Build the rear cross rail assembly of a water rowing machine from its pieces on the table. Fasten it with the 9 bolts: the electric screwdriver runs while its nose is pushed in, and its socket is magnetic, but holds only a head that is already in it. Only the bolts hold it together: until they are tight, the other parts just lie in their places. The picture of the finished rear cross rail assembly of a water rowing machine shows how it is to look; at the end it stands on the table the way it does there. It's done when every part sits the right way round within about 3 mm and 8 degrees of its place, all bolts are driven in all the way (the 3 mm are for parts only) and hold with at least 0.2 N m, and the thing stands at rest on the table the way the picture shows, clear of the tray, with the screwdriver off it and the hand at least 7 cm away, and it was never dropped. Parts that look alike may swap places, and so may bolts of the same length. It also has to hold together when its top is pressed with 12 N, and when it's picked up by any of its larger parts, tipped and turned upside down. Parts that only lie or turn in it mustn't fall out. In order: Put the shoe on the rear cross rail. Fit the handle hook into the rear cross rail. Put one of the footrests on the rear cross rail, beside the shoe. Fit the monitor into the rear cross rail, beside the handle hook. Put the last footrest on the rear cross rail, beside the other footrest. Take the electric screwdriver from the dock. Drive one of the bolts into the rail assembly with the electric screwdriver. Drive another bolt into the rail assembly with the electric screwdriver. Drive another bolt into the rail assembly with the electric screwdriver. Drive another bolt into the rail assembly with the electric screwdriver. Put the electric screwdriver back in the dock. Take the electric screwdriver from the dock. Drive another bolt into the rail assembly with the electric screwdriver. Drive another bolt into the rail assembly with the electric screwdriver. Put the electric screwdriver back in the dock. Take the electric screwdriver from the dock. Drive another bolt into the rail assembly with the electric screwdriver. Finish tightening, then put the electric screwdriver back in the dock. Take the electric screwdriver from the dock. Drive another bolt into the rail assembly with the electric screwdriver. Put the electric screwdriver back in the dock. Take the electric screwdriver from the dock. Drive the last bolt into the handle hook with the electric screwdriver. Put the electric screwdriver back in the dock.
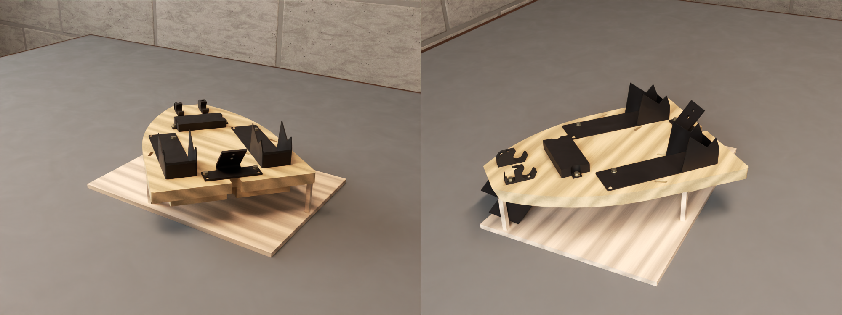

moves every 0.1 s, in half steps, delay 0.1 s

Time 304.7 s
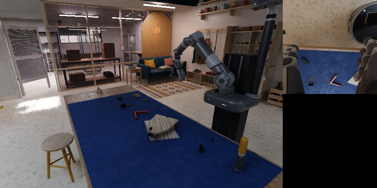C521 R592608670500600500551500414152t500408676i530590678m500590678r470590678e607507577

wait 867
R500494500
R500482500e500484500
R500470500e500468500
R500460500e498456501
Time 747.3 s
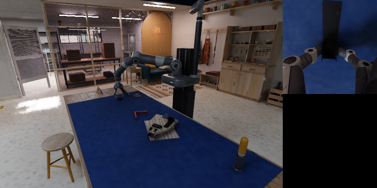C521 R426671689506599489587500550036t500469675i530618663m500528677r470617663e484548643

Ri500492506r500492505
Ri500492505r500492505
Ri500493504r500492505
Rt500506499i500497502m500491498r500492505
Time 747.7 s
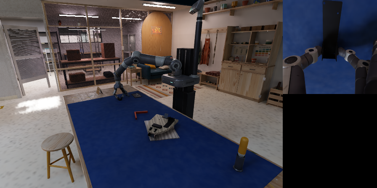C521 R426671689506599489587500550035t500470676i530606671m500528678r470606670e484548643

Rt500505499i500495503m500493498r500492505
Rt500504499m500494499r500494503
Rt500503499i500499500m500495499r500498501
Rm500496499r500502498
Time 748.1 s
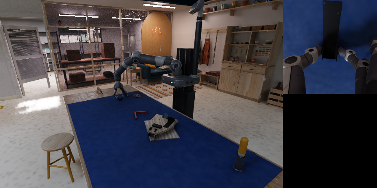C521 R426671689506599489587500550036t500469676i530602673m500528678r470599675e484548643

Rr500505497
Rt500503499i500502498r500506496
Rm500495499r500505497
Rt500504499m500494499r500503499
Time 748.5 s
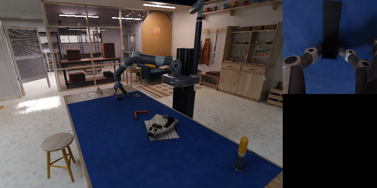C521 R426671689506599489587500550036t500469676i530605671m500528678r470604671e484548643

Rt500505499i500499501m500493498r500499501
Ri500497502r500496502
Ri500496503r500495502
Ri500496502r500497502
hold
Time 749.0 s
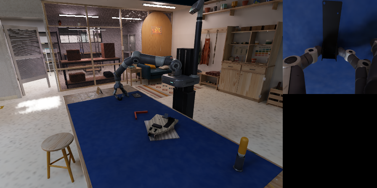C521 R426671689506599489587500550036t500469676i530603672m500528678r470601673e484548643

hold
hold
Ri500501500
hold
hold
hold
Rr500500499
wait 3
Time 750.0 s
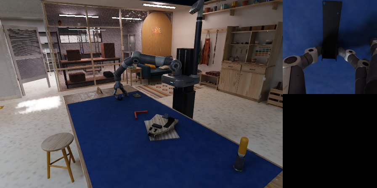C521 R426671689506599489587500550036t500469676i530601674m500528678r470600673e484548643

Rr500501500
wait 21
Ri500500499
R500498500t500509498m500489497r500499500
R502494499t500510497i500498501m500486496r500497501
R502486496t500510497i500496502r500496502
R502476493500498500500m500485496r500496502
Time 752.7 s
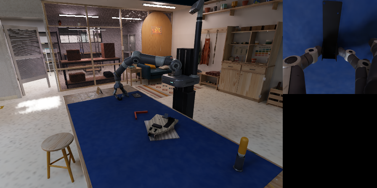C521 R427670689506599489587500549035t500470676i530601673m500528678r470600673e484547642

R505472478500494500500i500496502r500496502
R510472458500488500500
R516478435500480500500i500498501
R519486417500474500500
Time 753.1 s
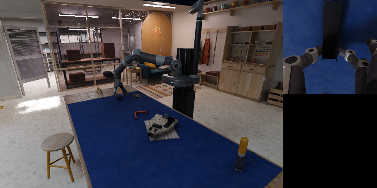C521 R428665684506599489584501554034t500470675i530596676m500528678r470596676e486541638

R523490408500472497500
R528492405500470497500
R532492406500470500500
R534490409500470500500
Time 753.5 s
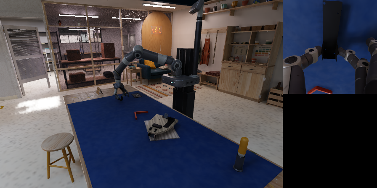C521 R434662662508599491569501573034t500470675i530595676m500527678r470595676e492530622

R536490408499470498500
R537492407499472498500
R540492410502472499500
R541490412502470499500
